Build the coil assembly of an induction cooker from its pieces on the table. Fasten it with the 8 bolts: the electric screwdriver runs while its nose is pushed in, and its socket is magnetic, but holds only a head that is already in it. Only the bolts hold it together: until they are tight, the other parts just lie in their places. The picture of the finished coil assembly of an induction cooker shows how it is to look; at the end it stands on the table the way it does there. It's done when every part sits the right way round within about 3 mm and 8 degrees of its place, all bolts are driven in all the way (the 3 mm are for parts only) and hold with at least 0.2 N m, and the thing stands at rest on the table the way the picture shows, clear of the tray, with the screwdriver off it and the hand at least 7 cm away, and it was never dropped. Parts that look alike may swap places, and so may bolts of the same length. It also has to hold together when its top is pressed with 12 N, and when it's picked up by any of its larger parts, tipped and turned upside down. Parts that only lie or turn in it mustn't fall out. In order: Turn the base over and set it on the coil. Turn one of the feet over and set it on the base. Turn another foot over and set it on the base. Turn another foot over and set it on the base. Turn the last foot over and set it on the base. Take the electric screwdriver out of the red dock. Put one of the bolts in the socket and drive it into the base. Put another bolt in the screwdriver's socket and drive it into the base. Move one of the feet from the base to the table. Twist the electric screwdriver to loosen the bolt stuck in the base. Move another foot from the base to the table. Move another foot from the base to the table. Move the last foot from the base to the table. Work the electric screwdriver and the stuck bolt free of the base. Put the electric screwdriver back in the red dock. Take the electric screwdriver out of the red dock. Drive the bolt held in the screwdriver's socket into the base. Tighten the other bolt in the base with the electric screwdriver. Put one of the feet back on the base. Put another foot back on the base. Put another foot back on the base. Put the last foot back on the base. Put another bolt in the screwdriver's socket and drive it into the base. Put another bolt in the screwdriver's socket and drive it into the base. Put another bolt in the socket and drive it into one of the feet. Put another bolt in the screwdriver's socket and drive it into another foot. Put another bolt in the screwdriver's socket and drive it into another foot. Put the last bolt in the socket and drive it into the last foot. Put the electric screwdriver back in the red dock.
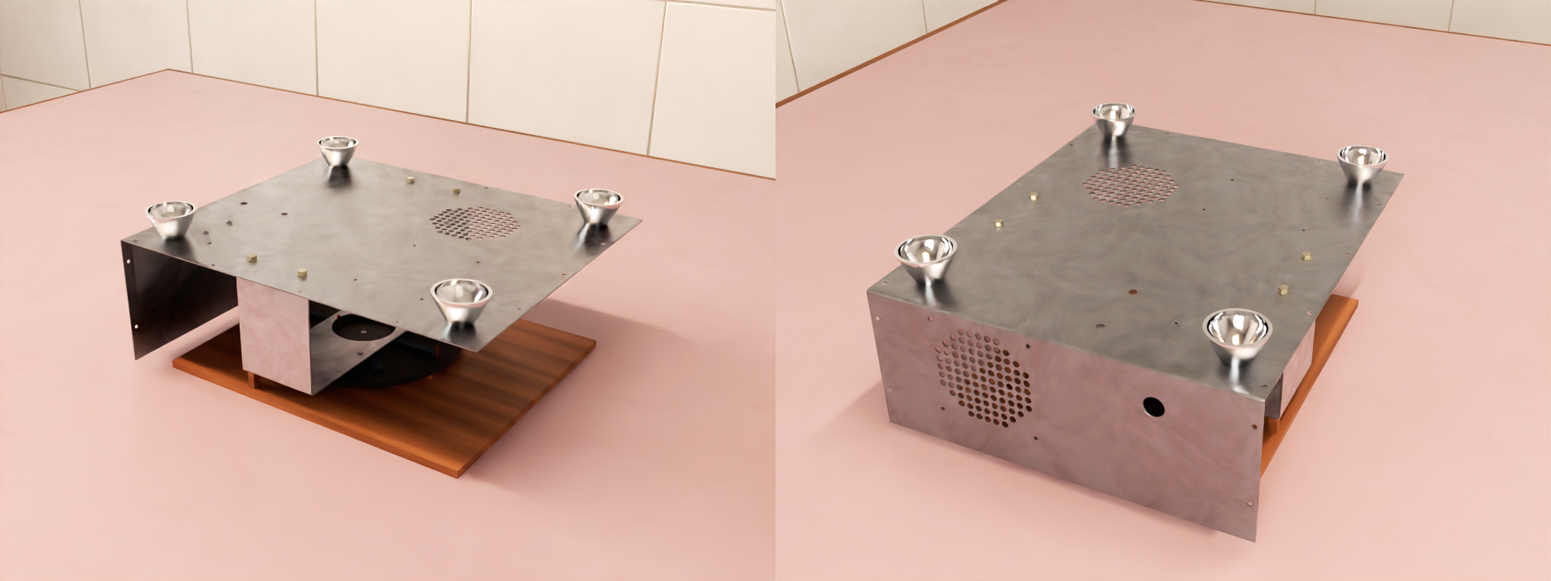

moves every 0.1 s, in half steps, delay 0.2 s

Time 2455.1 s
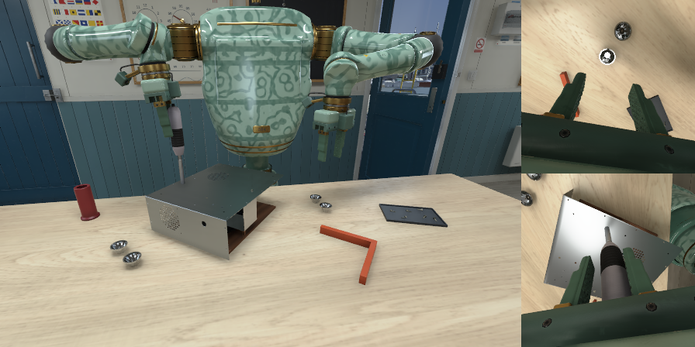C521 R444532402510599503475500597037e373475431 L548551411498600503580500559054e614482439

R502498496500468500500
R502498496500468500500
R503498498500478500500
R502498499
hold
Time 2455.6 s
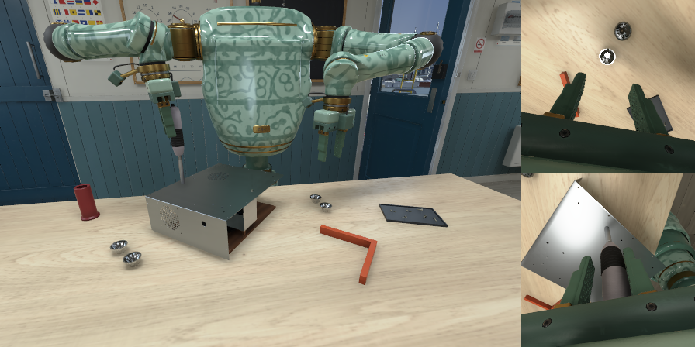C521 R444532401509599505451500587037e374475429 L548551411498600503580500559054e614482439

hold
hold
hold
hold
hold
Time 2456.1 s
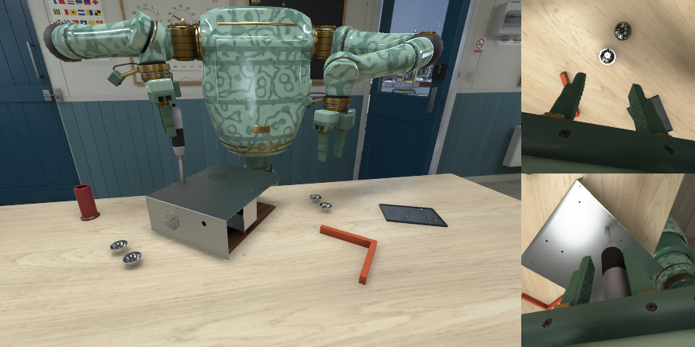C521 R444531401509599505451500587037e374475429 L548551411498600503580500559054e614482439

hold
hold
hold
hold
R502500499499490498500
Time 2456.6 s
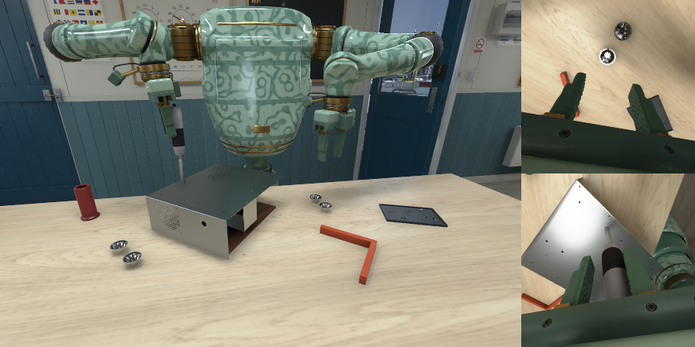C521 R444531401509599505451500587037e374475429 L548551411498600503580500559054e614482439

R502500499499476498500e502490496
R503500498500470500500
R503500498500468500500
R502500496500466500500
R502498496500468500500
